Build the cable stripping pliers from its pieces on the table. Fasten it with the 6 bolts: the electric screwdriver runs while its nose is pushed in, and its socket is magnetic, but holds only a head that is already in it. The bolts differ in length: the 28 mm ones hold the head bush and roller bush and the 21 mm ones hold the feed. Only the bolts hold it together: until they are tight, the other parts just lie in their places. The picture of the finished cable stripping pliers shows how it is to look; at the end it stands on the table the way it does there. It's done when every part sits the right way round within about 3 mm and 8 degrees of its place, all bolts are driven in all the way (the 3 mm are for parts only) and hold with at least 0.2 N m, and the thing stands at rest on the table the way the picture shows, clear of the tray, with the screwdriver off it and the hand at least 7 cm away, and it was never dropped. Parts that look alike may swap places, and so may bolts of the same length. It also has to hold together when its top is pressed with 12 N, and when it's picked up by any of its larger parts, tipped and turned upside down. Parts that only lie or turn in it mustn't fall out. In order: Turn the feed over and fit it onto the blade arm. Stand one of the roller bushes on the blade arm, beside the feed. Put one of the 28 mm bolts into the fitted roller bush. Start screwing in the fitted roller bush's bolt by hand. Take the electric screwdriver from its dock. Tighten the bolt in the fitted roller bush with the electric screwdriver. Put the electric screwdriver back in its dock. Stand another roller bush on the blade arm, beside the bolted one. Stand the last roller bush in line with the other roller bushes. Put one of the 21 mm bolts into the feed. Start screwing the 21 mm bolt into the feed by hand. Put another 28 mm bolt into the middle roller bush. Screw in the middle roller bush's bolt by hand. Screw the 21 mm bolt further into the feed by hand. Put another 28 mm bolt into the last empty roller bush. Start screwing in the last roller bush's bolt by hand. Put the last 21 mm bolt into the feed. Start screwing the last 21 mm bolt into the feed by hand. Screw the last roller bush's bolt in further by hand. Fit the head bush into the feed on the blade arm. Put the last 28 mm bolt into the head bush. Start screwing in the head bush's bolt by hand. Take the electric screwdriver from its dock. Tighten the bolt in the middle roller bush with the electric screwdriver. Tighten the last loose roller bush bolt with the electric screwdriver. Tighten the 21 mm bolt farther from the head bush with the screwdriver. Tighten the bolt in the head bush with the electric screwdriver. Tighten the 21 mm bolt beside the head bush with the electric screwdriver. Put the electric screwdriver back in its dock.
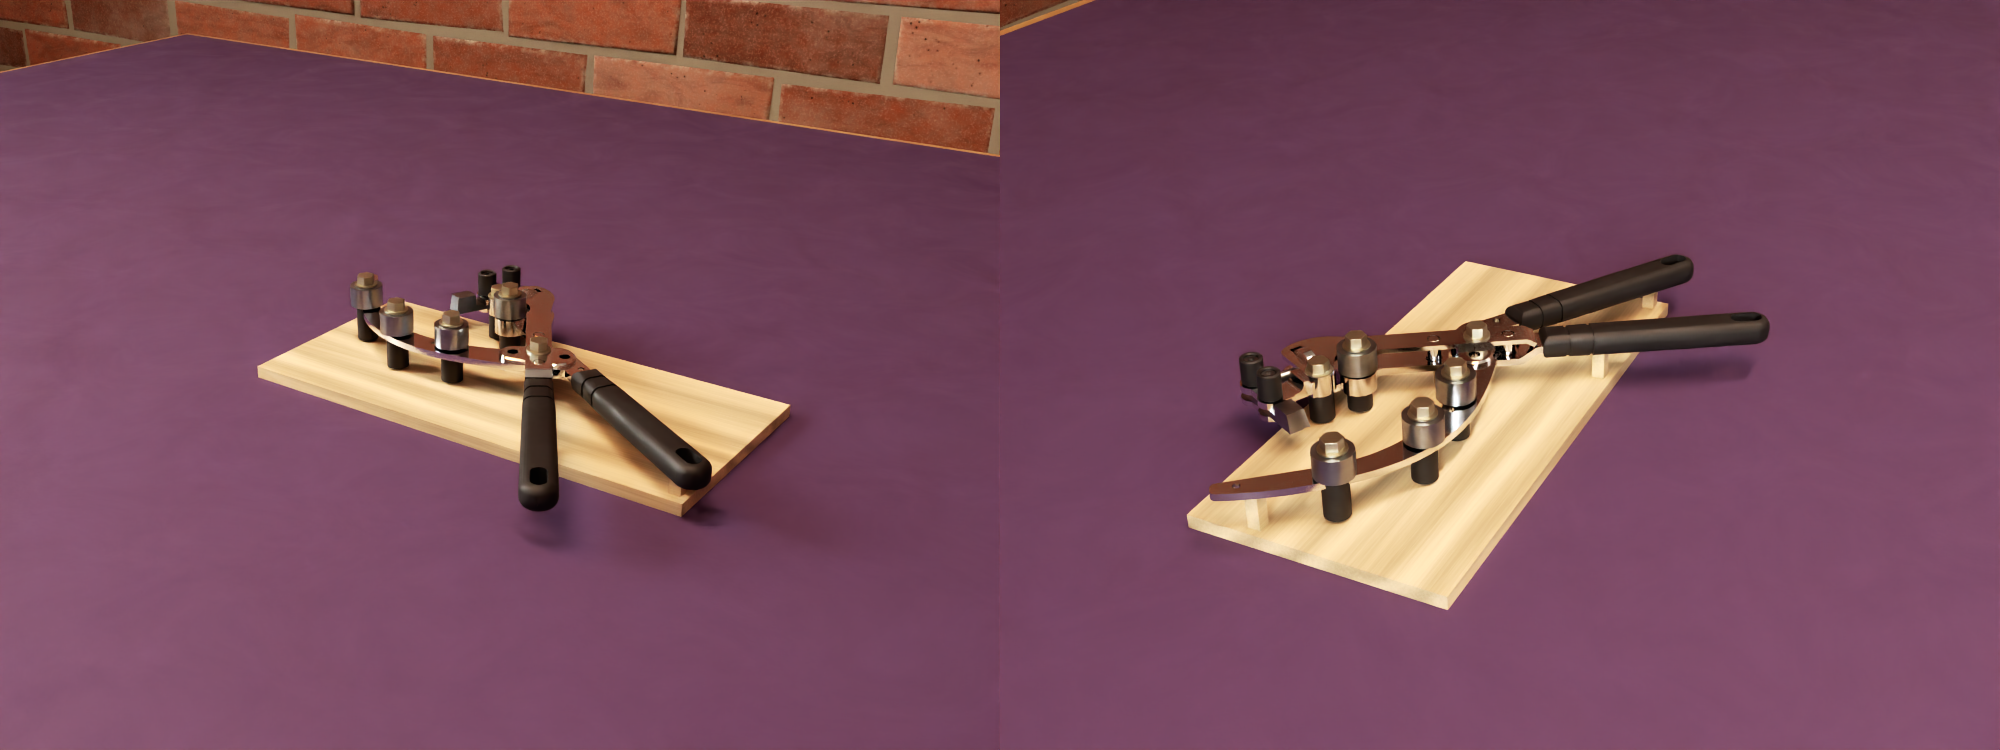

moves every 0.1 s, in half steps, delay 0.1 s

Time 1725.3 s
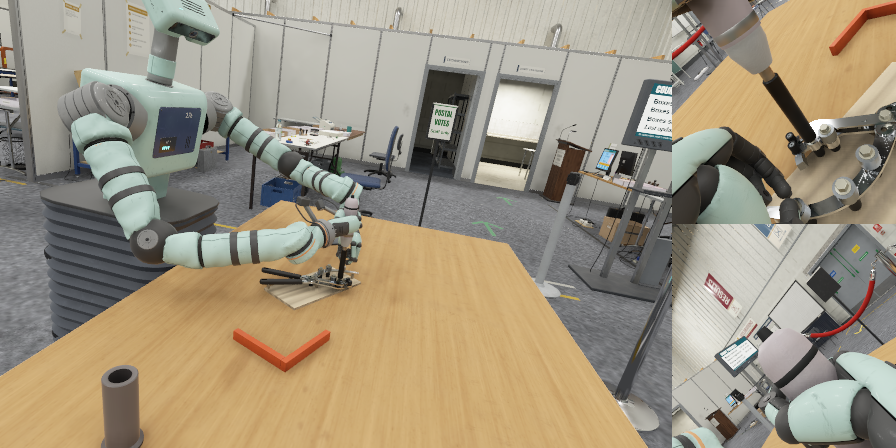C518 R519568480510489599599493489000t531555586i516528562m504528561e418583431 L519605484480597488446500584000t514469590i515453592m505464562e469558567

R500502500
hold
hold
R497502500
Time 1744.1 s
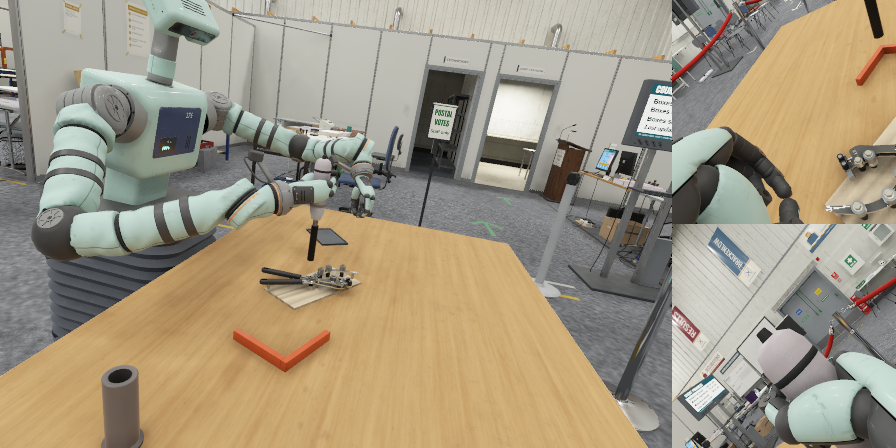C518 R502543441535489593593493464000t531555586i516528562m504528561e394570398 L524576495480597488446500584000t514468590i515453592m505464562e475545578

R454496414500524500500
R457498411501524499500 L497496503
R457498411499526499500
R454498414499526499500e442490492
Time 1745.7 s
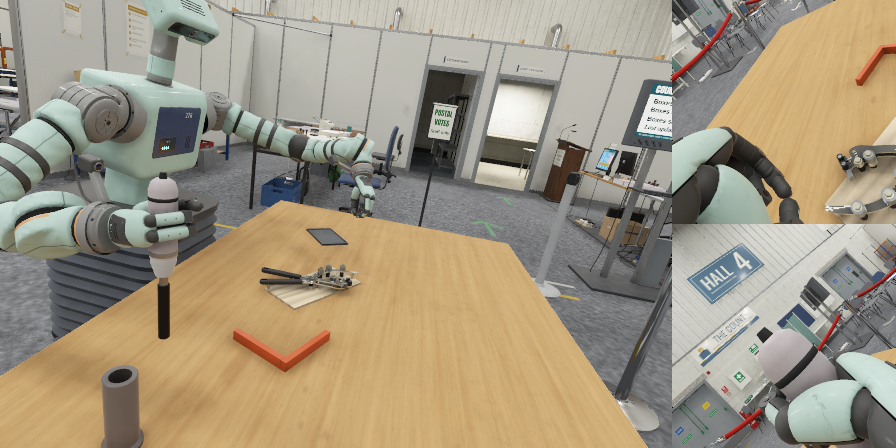C518 R464544357590488542541492409000t531555586i516528561m505528561e352567396 L524576495480597488446500584000t514468590i515453592m505464562e475545578

R473512450500516500500
R485516472
R493512490499504501500
R497504500
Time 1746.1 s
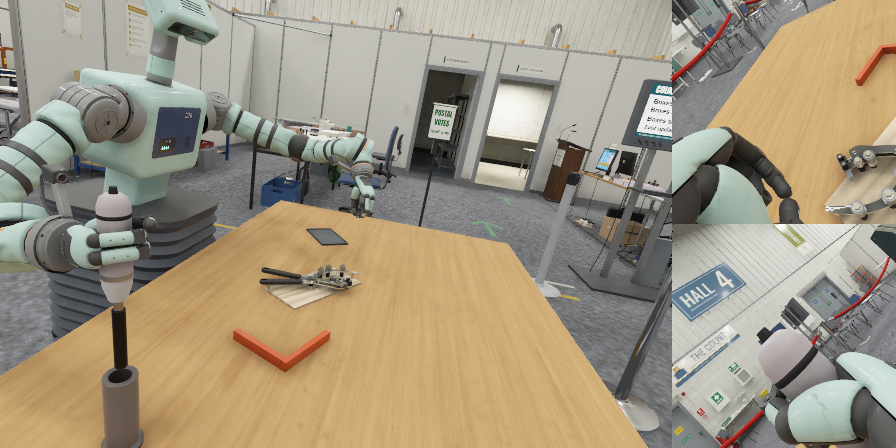C518 R459547348593488534533492406000t531555586i516528561m505528561e353570398 L524576495480597488446500584000t514468590i515453592m505464562e475545578

hold
hold
Rm500512486
R500496503
hold
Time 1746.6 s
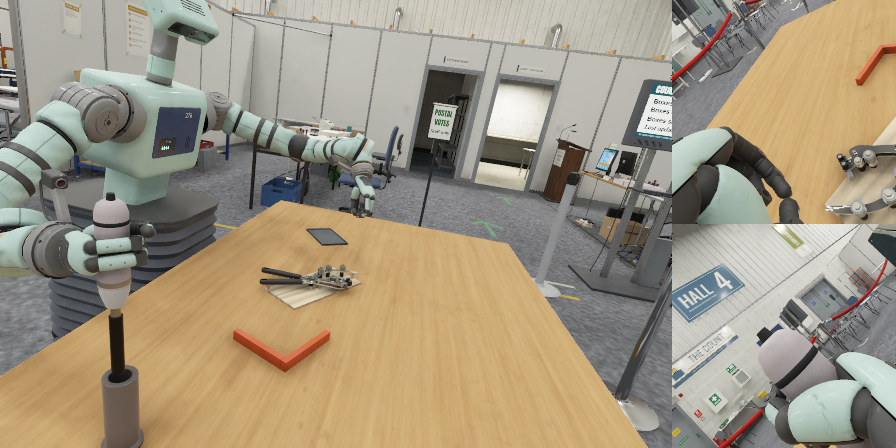C518 R459548347594488533532492406000t531555586i516528561m505528561e354571399 L524576495480597488446500584000t514468590i515453592m505464562e475545578

R497496503501500501500
hold
hold
Ri502508482
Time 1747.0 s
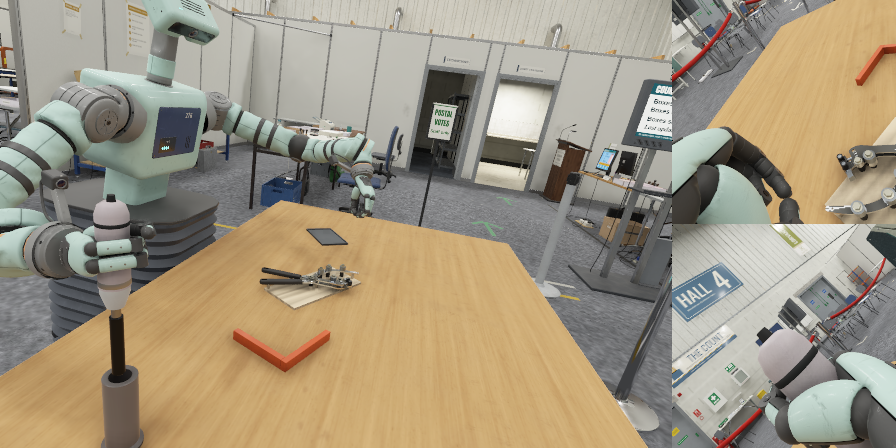C518 R459548347594488533532493406000t531555586i516528561m505528561e353570398 L524576495480597488446500584000t514468590i515453592m505464562e475545578

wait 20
Rt497507495
hold
hold
hold
hold
hold
hold
hold
hold
hold
hold
hold
hold
hold
Ri501509482
hold
hold
Rt498507496
hold
hold
hold
hold
Ri502509482
hold
Rt498507496
hold
hold
R499496504
R497498503
R497502503
R499504504
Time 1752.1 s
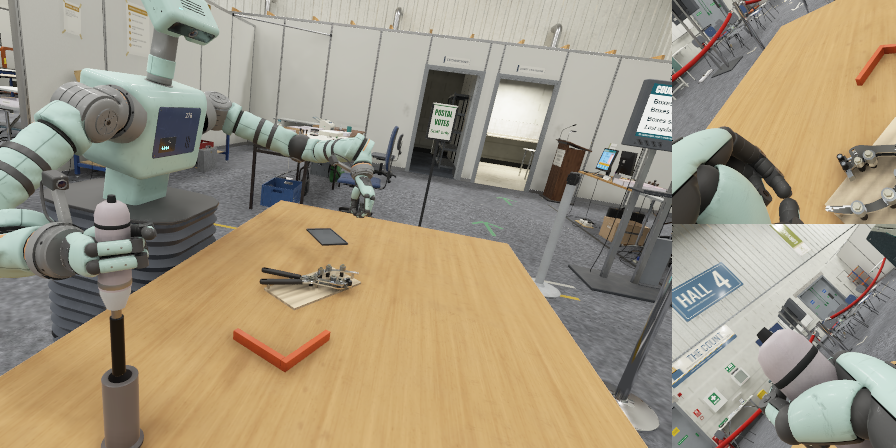C518 R459549347594488533532493406000t531555586i516528562m505528561e353571399 L524576495480597488446500584000t514468590i515453592m505464562e475545578

R499506504
R497506503
R497506503
R499504504
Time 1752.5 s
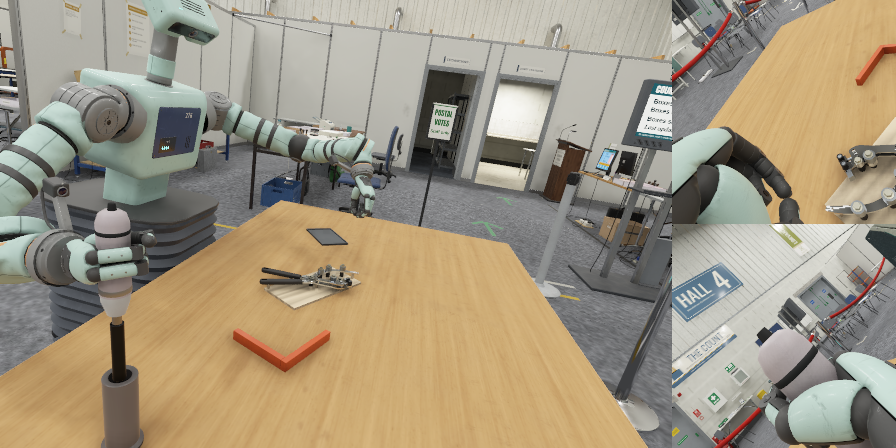C518 R459551347594488533532493406000t531555586i516528562m505528561e354573400 L524576495480597488446500584000t514468590i515453592m505464562e475545578

R499502504
R497502503
Ri503509482
hold
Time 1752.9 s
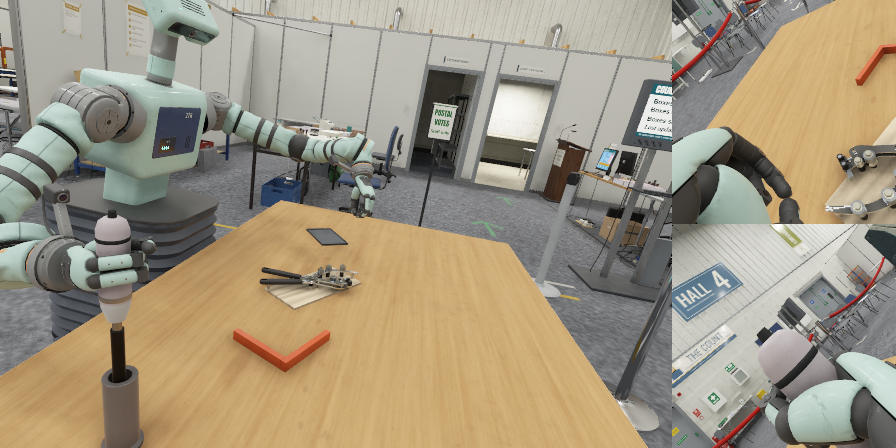C518 R459553348594488533532493406000t531555586i516528562m505528561e355575401 L524576495480597488446500584000t514468590i515453592m505464562e475545578

R499494504
Rt498507495
hold
R497496503
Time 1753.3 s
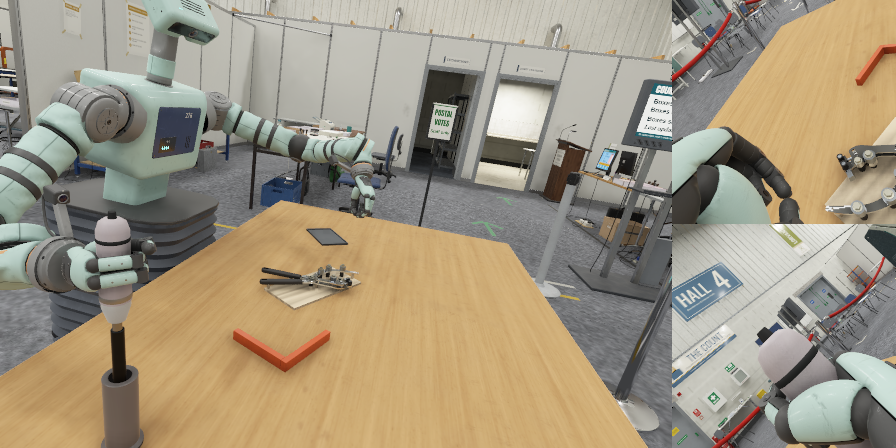C518 R459553348594488533532493406000t531555585i517528561m505528561e355575401 L524576495480597488446500584000t514468590i515453592m505464562e475545578

R497502503
R499510504i502509482e509510505
R499528504
R497546503
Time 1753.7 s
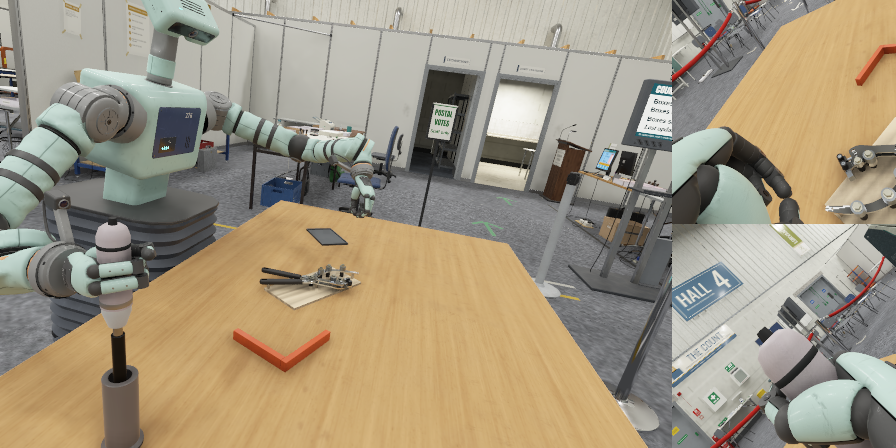C518 R459555348594488533532493406000t531555585i517528561m505528561e356576402 L524576495480597488446500584000t514468590i515453592m505464562e475545578

R497554500
R497552500i501509483
R497540503
R497526503
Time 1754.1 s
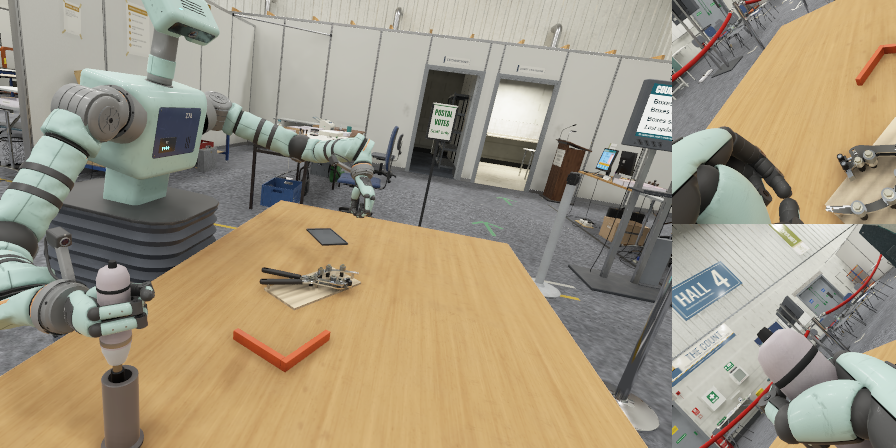C518 R459569348594488533532493406000t531555585i516528561m505528561e363586411 L524576495480597488446500584000t514468590i515453592m505464562e475545578

R497514503
R500504503
hold
Rt497507496
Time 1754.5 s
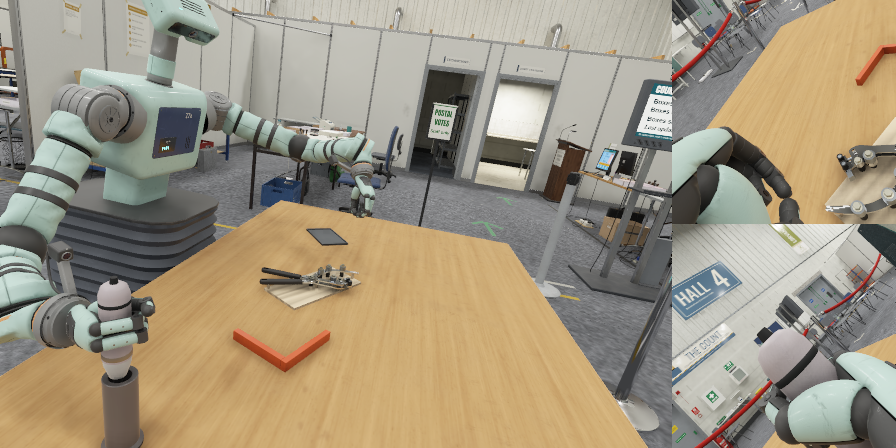C518 R459571348594488533532493406000t531555585i516528562m505528561e364587412 L524576495480597488446500584000t514468590i515453592m505464562e475545578

R497494503
hold
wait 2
R500498503
R500500503
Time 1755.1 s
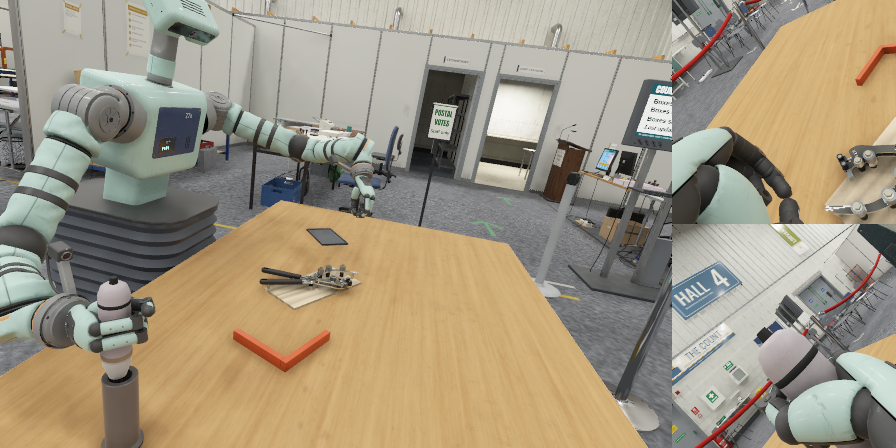C518 R459571348594488533532493406000t530555585i516528562m505528561e364587412 L524576495480597488446500584000t514468590i515453592m505464562e475545578

R499502504
R499504504
R499506504
R500504503
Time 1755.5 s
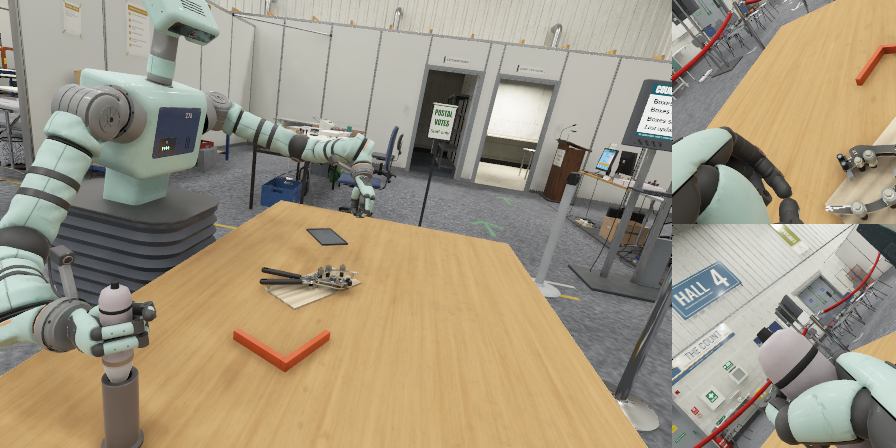C518 R459573348594488533532493406000t530555585i516528562m505528561e365588413 L524576495480597488446500584000t514468590i515453592m505464562e475545578

R499502501i502508482
hold
hold
Rm499512487
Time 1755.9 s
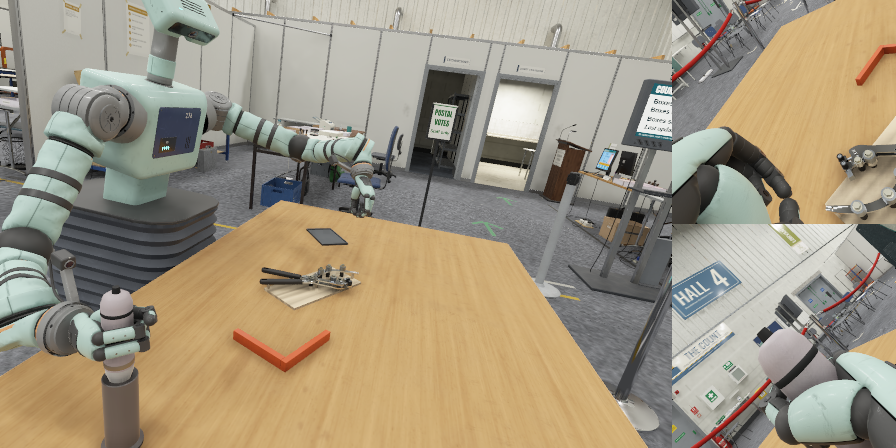C518 R459575348594488532532493405000t531555585i516528561m504528561e365588414 L524576495480597488446500584000t514468590i515453592m505464562e475545578

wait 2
R499498501499500499500t499500500i501505494m501503496
Rt499497503i501503499m501502498
Rt497485512i501504520m500505511
Rt492464519i502524539m499523533
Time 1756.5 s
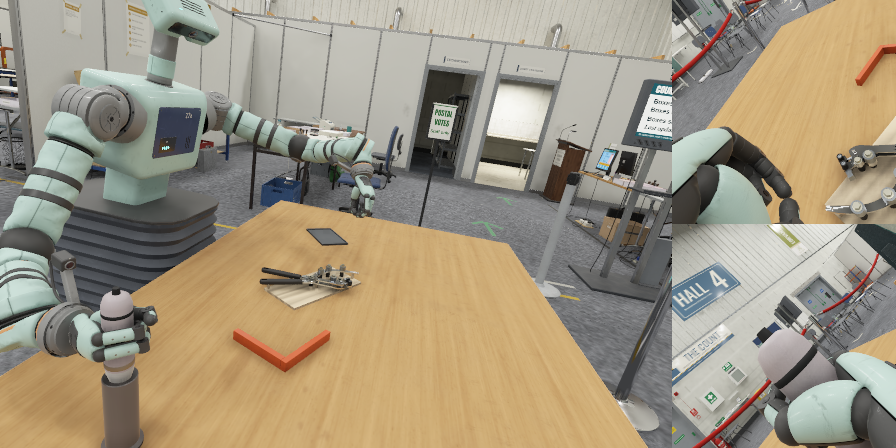C518 R459575348594488532532493405000t531551588i517529565m505528563e366589414 L524576495480597488446500584000t514468590i515453592m505464562e475545578

Rt487448515i502551540m499546541
Rt489454507i501555523m499552532
Rt489469499i500536503m499541512
Rt492484497i499515497m500521501
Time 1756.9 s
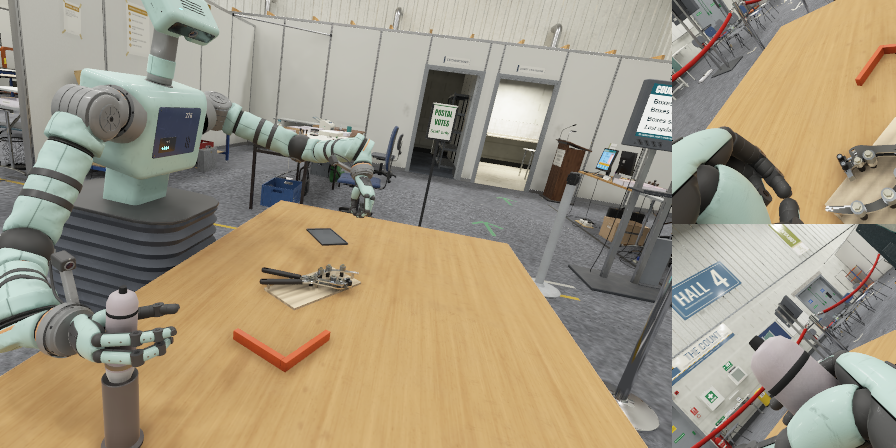C518 R459575348594488532532493405051t520506606i519573608m504566605e366589414 L524576495480597488446500584000t514468590i515453592m505464562e475545578

Rt495492498i499506498m500510499
Rm500505499
hold
hold
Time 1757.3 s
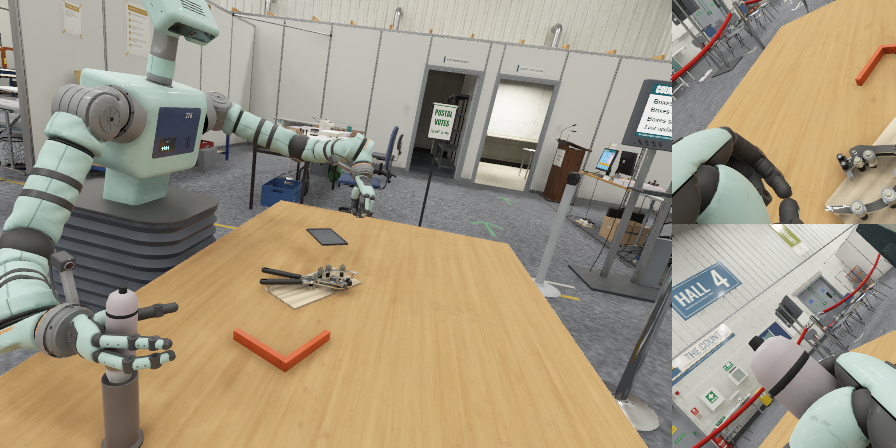C518 R459575348594488533532493405081t513490603i517586605m503589605e366589414 L524576495480597488446500584000t514468590i515453592m505464562e475545578

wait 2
Ri500501500m500499500
R497496503t500501500
Rt500511503i500494502m500496501
R492494500t500527504i500483503m500489501
R484494496t500501500i501500500m500497500
R476496494
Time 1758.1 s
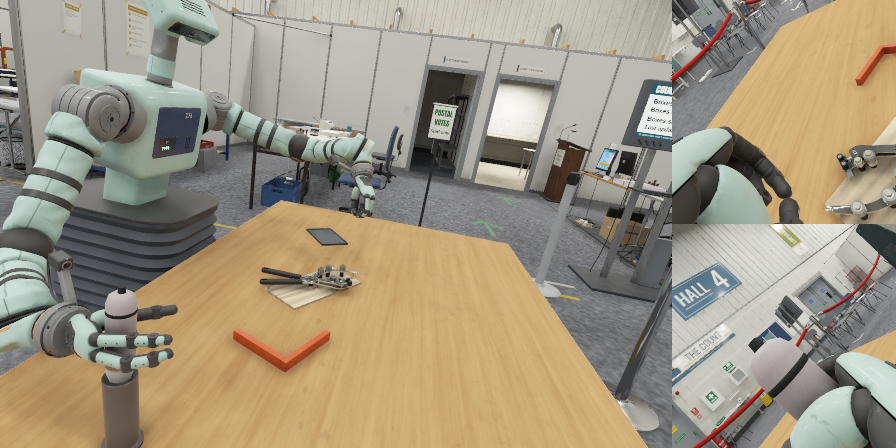C518 R458575347594488532532493405061t513506607i517576607m503582606e365588414 L524576495480597488446500584000t514468590i515453592m505464562e475545578

R466498493i500509498m500504499
R454496488e474492495
R440496482
R430496479
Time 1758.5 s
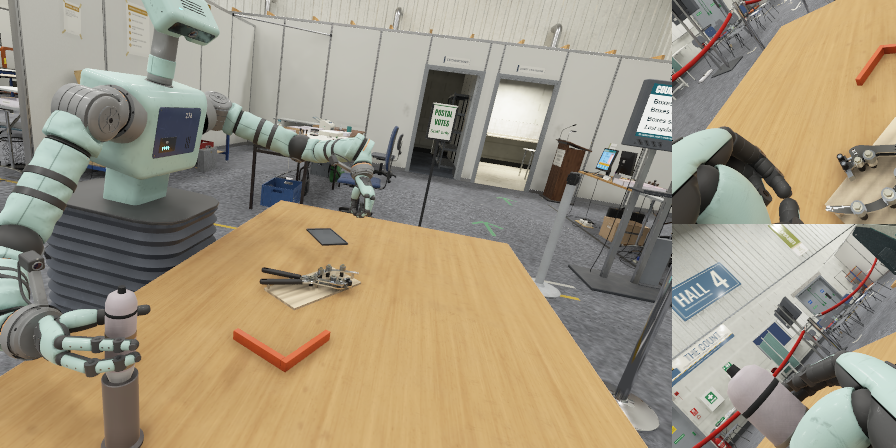C518 R448575344594488532532493405079t513493604i518585606m503586605e359587414 L524576495480597488446500584000t514468590i515453592m505464562e475545578

R427494479
R433496481
R443496485
R463496490
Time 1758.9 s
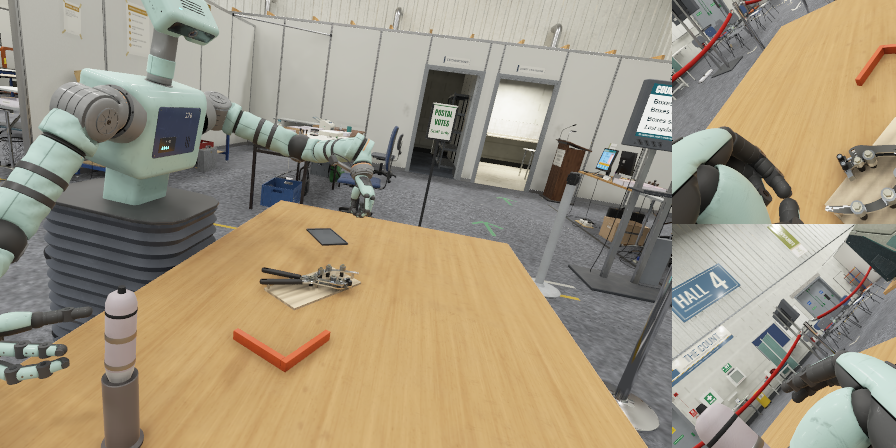C518 R433575339594488532532493405080t513493604i518585606m503586605e353585414 L524576495480597488446500584000t514468590i515453592m505464562e475545578

R481496496
R493496499
hold
hold
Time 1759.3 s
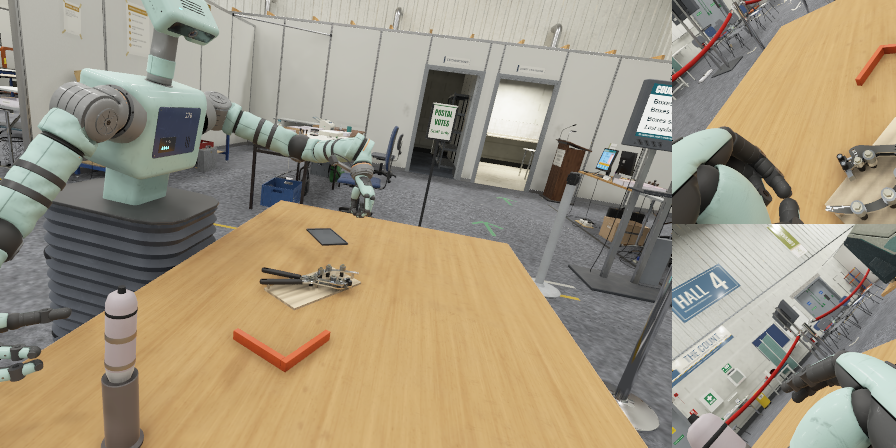C518 R431575338594488533532493405080t513493604i518585606m503586605e352585413 L524576495480597488446500584000t514468590i515453592m505464562e475545578

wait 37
Lt500506501i499495500
Lt500511501i499489500
Lt499515501i498484500
Lt498517501i498482499
Lt499517505i499482506
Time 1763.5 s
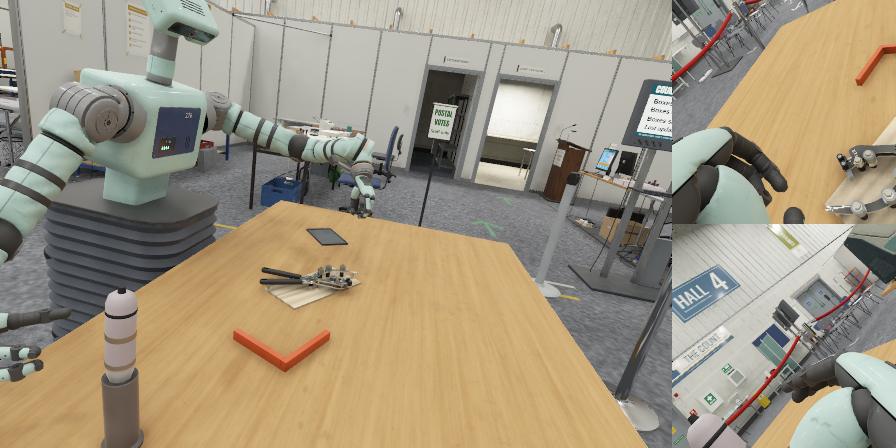C518 R431575338594488532532493405080t513493604i518585606m503586605e352585413 L524576495480597488446500584015t514480591i514440592m505464562e475545578

Lt499514506i499489506
Li500493506
Li500498502
hold
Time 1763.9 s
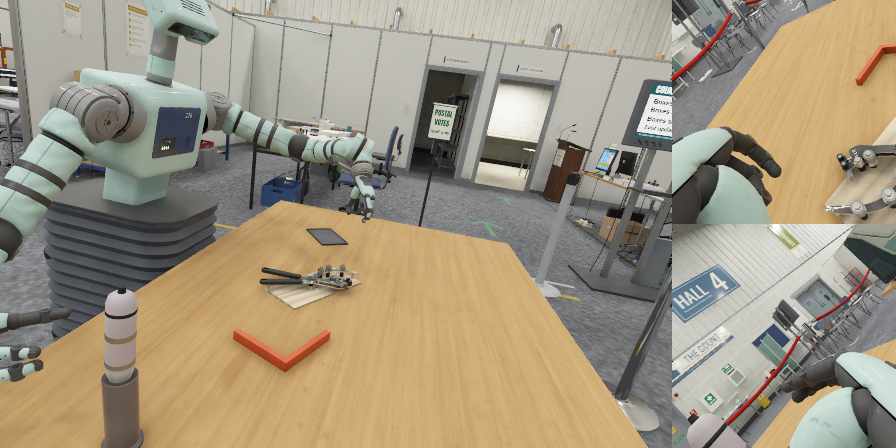C518 R431575338594488532532493405080t513493604i518585606m503586605e352585413 L524576495480597488446500584039t513496597i513425598m505464562e475545578

hold
hold
hold
hold
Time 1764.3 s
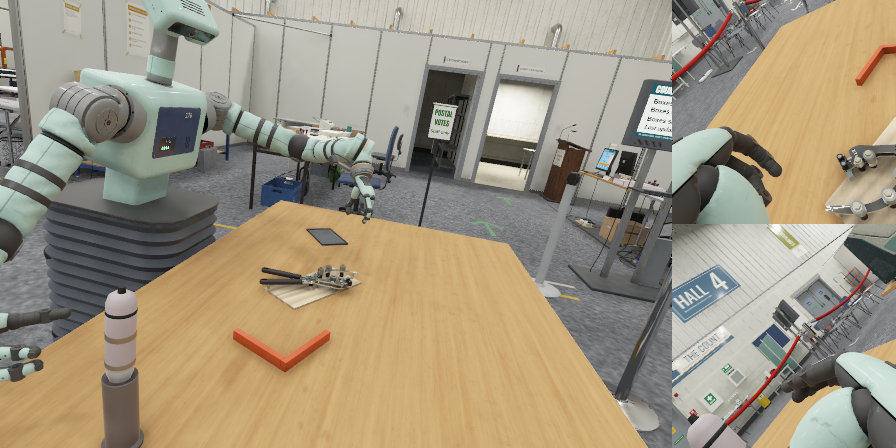C518 R431575338594488532532493405080t513493604i518585606m503586605e352585413 L524576495480597488446500584040t513497597i513425598m505464562e475545578

hold
hold
hold
hold
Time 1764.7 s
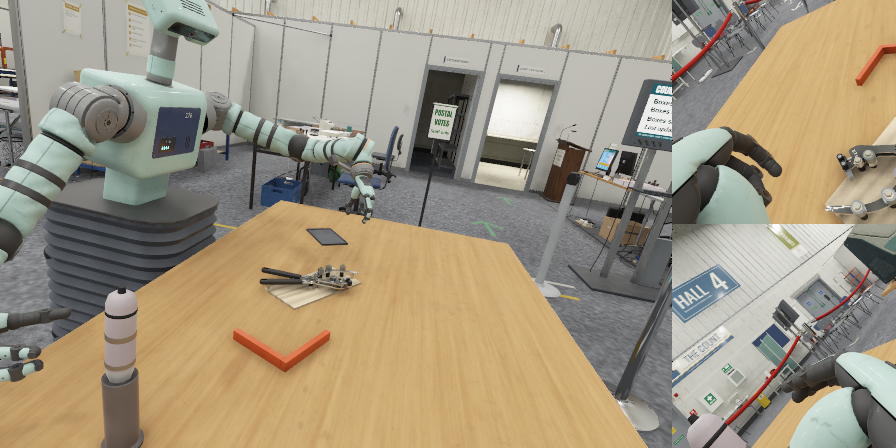C518 R431575338594488532532493405080t513493604i518585606m503586605e352585413 L524576495480597488446500584040t513497597i513425598m505464562e475545578

done
